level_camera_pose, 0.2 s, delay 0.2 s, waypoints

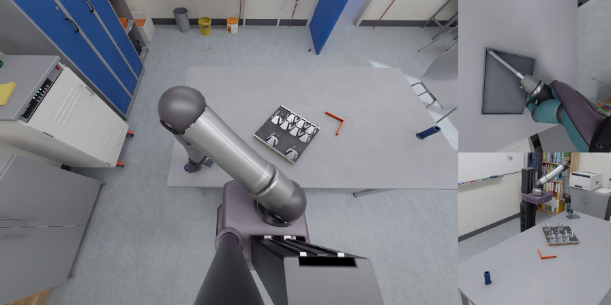R -214 811 324, -57 58 58, 22 79 -57, 0, tips 35 64 102, 20 38 66, 5 37 67, -9 33 63, -22 32 59. Base. Camera 839, 0 91 42, 100 0 0
R447703331443558558522579443000t500500500i500500500m500500500r500500500l500500500 B500500500

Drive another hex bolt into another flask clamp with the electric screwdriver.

R445701330442555560519581445000t499502498i500506490m499509496r499510495l500510488 B500499500
